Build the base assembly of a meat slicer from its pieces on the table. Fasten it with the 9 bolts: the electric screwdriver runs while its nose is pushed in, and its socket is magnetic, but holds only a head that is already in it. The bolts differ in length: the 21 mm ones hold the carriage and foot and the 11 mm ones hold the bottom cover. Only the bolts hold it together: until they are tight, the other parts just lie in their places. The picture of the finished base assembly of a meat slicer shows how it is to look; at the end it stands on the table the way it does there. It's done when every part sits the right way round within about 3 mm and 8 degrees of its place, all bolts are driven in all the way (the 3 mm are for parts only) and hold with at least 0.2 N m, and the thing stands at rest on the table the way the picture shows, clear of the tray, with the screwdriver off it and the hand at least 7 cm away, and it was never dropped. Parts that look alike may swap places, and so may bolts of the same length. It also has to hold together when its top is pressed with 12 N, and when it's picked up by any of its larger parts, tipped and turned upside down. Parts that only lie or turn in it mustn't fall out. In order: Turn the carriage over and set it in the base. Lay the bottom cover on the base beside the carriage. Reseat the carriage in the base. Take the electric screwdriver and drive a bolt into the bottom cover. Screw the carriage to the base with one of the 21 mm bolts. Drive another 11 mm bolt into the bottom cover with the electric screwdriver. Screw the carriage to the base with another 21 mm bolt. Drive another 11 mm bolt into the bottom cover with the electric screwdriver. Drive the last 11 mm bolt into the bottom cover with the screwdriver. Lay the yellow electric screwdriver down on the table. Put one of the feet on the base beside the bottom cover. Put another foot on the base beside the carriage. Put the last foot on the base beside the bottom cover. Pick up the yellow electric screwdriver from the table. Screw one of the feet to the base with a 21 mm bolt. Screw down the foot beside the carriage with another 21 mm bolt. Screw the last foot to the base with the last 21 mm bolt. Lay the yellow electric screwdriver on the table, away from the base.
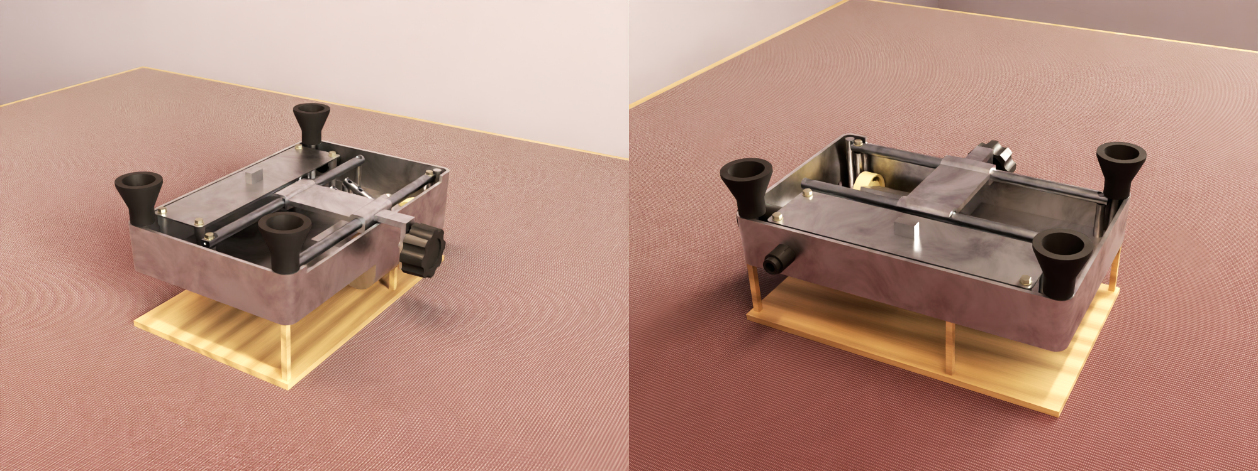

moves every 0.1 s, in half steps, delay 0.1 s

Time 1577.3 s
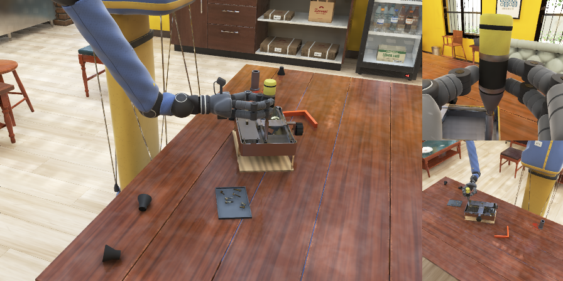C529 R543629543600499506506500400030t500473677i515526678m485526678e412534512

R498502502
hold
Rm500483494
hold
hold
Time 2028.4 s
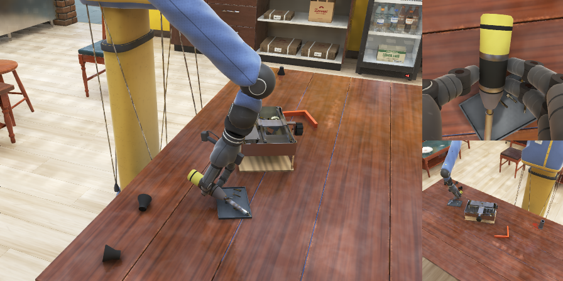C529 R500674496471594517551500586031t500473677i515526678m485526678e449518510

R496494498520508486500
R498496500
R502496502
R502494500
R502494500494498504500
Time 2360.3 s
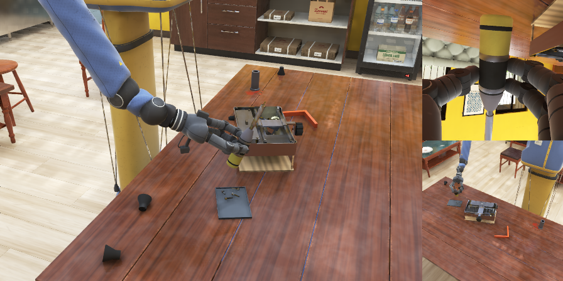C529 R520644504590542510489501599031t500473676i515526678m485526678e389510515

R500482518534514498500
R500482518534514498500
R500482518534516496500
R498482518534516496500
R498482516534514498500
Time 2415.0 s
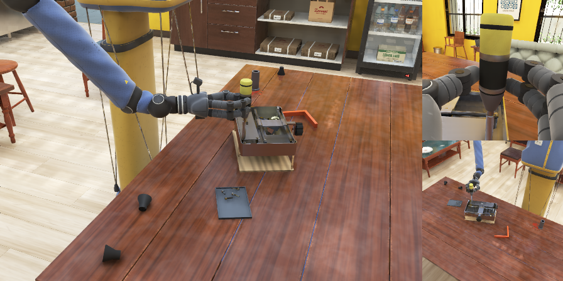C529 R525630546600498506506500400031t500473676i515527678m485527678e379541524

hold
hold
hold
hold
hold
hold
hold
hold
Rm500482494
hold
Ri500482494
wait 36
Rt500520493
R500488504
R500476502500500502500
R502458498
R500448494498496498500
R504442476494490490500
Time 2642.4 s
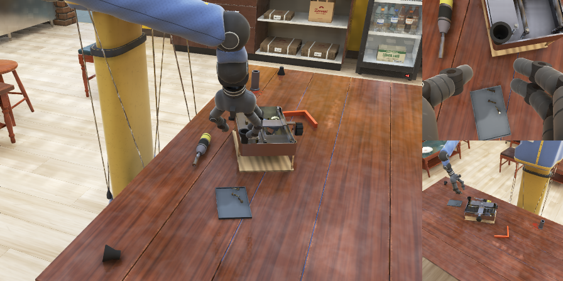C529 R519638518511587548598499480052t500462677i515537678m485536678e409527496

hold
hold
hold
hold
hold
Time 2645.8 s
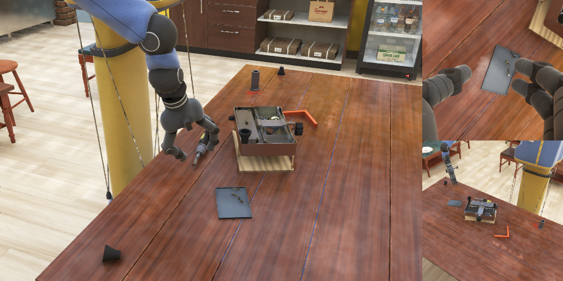C529 R487641491523591534586464537055t500460677i515538678m485538678e383500497

R438512453482472482500t500499500i500501500m500501500
R438514451482472482500
R436518453482472484500t500499500i500501500m500501500
R438518453480472484500
R440520453480472484500t500499500i500501500m500501500
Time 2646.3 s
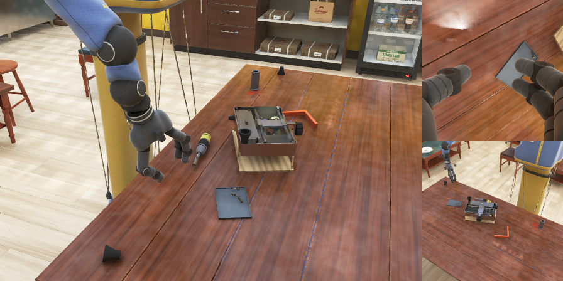C529 R471646477530592527566460564057t500459677i515539678m485539678e378490499

R442520454480472484500i500501500
R442520452480472486500
R440516451480470486500
R436518451478472486500
R436520455478472486500
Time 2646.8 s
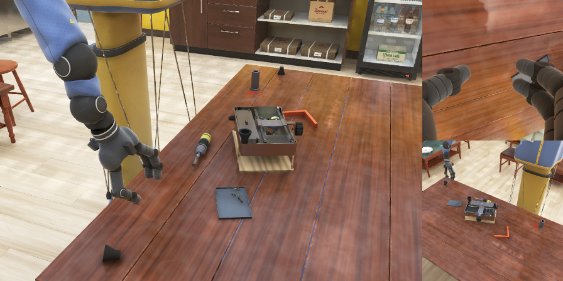C529 R455652462536591519539467586059t500458677i515540678m485540678e376485500

R438524459478472488500
R438530457476472488500
R440532453476472488500
R442532450478474488500
R446530450478474490500
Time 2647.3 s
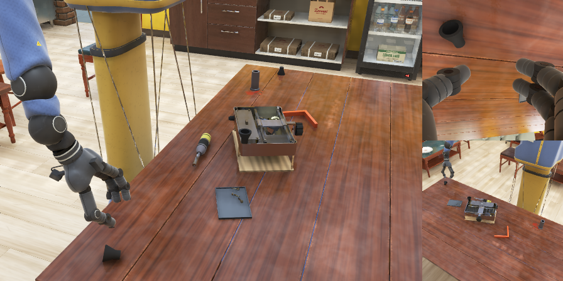C529 R439660449542590511511483598059t500458677i515540678m485540678e376487500

R452526458480478492500
R460522466482482494500
R468514474486486494500
R472510482488490496500
R482506490492494498500
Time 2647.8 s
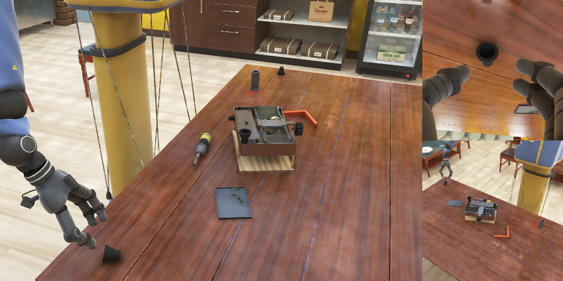C529 R427667438546588506492497600059t500458677i515540678m485540678e377494499

hold
hold
hold
hold
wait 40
R500496502500500498500
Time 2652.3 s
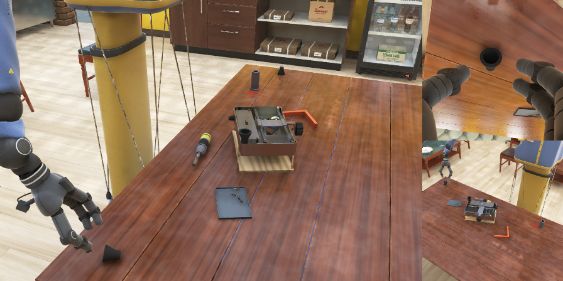C529 R426668437547588505490500600059t500458677i515540678m485540678e378496499

R500502502500500492500
R502508502500502486500t500501500i500499500m500499500
R504516502502502478500
R504520502502504472500t500502500i500498500m500498500
R504524502502504470500t500503499i500497499m500497499
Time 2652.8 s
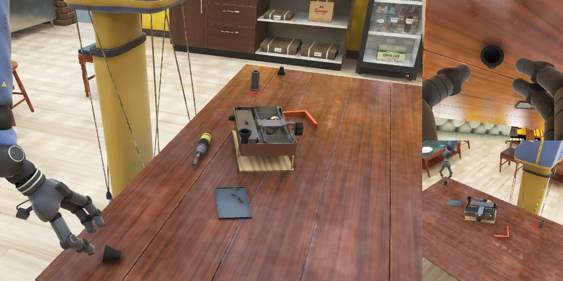C529 R427671437557582505491500600058t500459677i515539678m485539678e378502499

R506520502502502472500t500506499i500495499m500495499
R508518504500502476500t500501500i500499500m500499500
R510518506500502482500
R516520506500502488500e514586512
R520522504m500501500
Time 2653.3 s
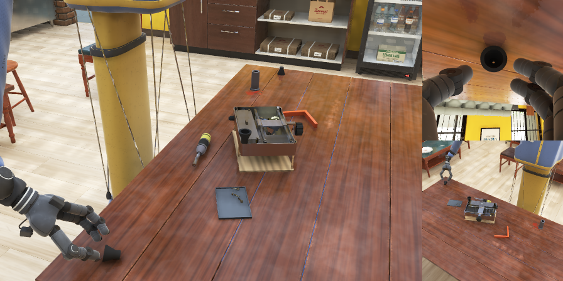C529 R430677437572569505493500600052t500462676i515537678m485537678e380522501

R526522502
R522520504
R516512504
hold
hold
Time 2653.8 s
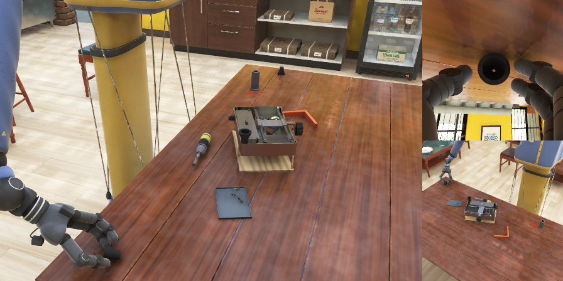C529 R435682437573568505493500600053t500461676i515537678m485537678e383531501

R498494504500500498500
hold
hold
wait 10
Rt500505500i500495500m500495500
hold
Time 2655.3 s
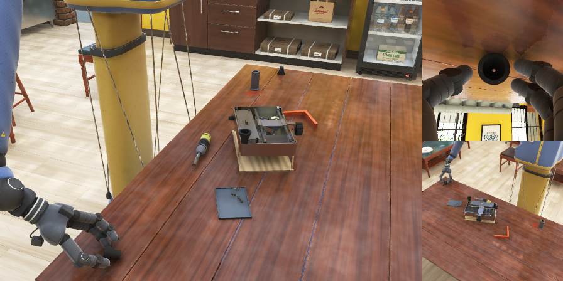C529 R435682437574568505493500600053t500461676i515537678m485537678e382531502

Ri500495500m500495500
Rt500504500i500495500m500495500
Rt500504500i500495500m500495500
Rt500504500i500495500m500495500
Rt500504500i500495500m500495500
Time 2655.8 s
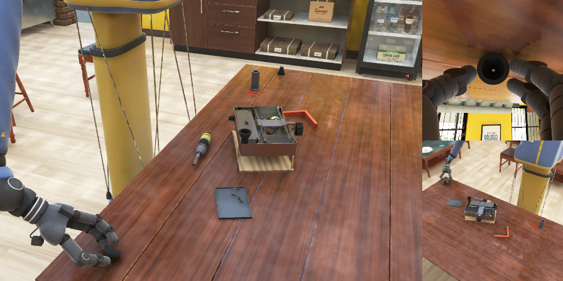C529 R435682437574568505493500600039t500468676i515530678m485530678e382531502

Rt500499500i500500499m500495500
Rt500499500m500495500
Rm500495500
Rm500495500
Ri500501501m500495500
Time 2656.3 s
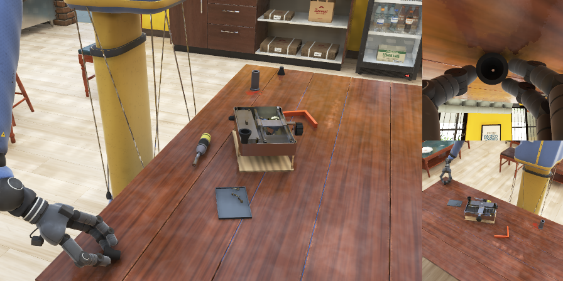C529 R435682437574568505493500600035t500468677i515529677m485523678e382531502

Rm500495500
Rm500495500
Rm500495500
Rm500495500
Rm500495500
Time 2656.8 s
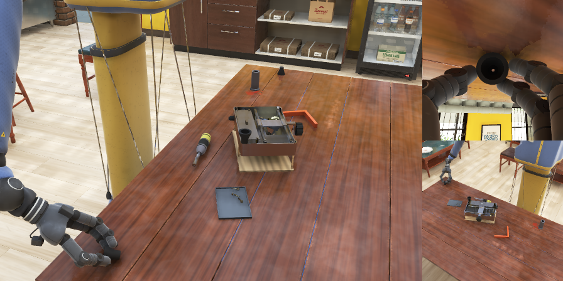C529 R435682437574568505493500600032t500468677i515530678m485516678e382531502

Rt500501500i500498500m500499500
Rt500506499i500495499m500497499
Rt500509497i500493498m500495497
Rt500510497i500493498m500493497
Rt500510498i500492498m500492497
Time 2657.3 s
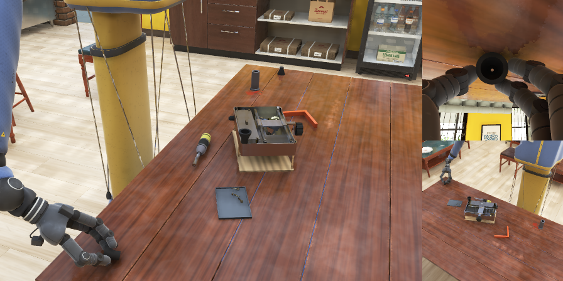C529 R435682437574568505493500600028t500470676i515528678m485514678e383531502

hold
Rt500508498
Ri500492498
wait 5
Rm500494498
hold
hold
hold
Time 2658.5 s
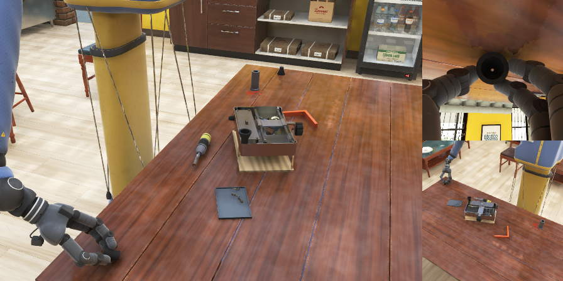C529 R435682437574568505493500600026t500471676i515528678m485512678e382531502

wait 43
R502490502
R504470504
R510448502502502502500
R534430502512506508500
R558424502522508514500
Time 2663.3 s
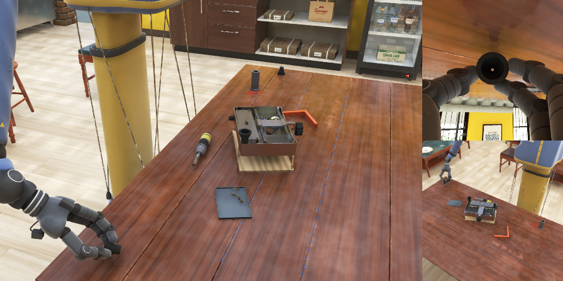C529 R436675437573568505495498600026t500471676i515528678m485512678e382524500

R576424499526510518500
R584428497528512520500
R584434499530514520500
R582442503530514520500
R584450511530514522500
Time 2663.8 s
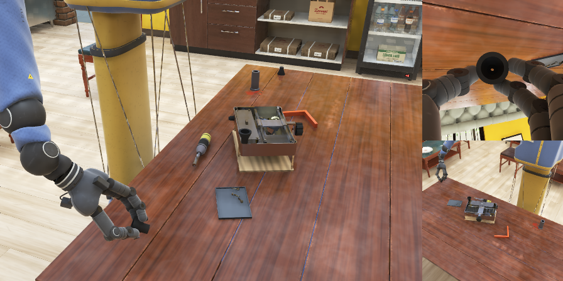C529 R457658437563576515509474596026t500472676i515528678m485512678e380503499

R586454519528516522500
R586456523526516522500m500495498
R586456527526518522500t500509498i500491498m500494498
R586460533526518524500
R584466539524518524500
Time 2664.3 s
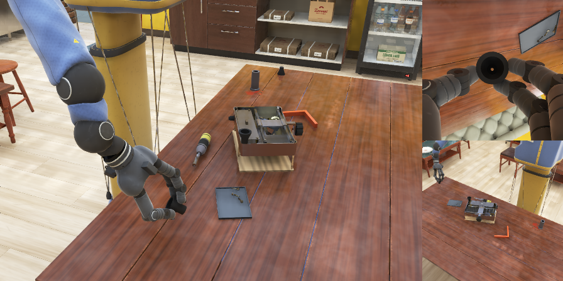C529 R480646442551582526531455584025t500472676i515528678m485512678e383503497

R580472547524520524500
R578474551524522524500
R580476555522522524500m500495498
R583478559520522524500e568544489
R583480567520522524500
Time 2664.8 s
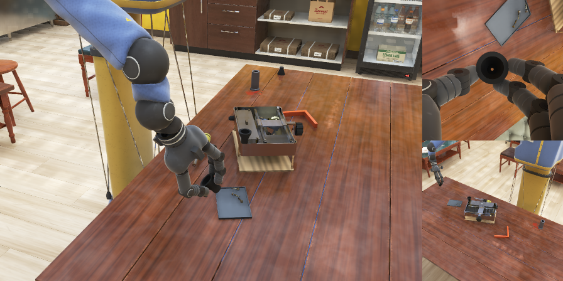C529 R501640454539585534556448564025t500472676i515528678m485511678e393512495

R583480569518524524500
R577484571516524524500
R575484571516524524500
R571490573516524524500
R571492575514524522500
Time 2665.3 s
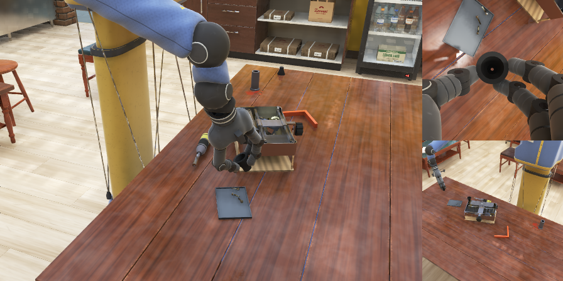C529 R522636473529587540579455541025t500472676i515528678m485511678e408520494

R569496577512524522500
R567494579512524522500
R565496583512524522500
R563500585510524522500e568530507
R563504589508524522500
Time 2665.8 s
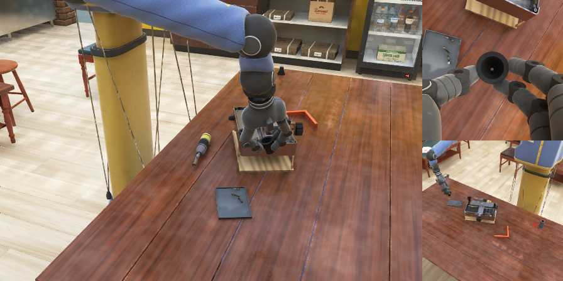C529 R541636493521587545594470516025t500472676i515528678m485511678e423529494

R559506589508524522500e566522507
R557512592506524520500e564518507
R555512592506524520500
R551514590506522518500e562528515
R547516582504520516500e562514511
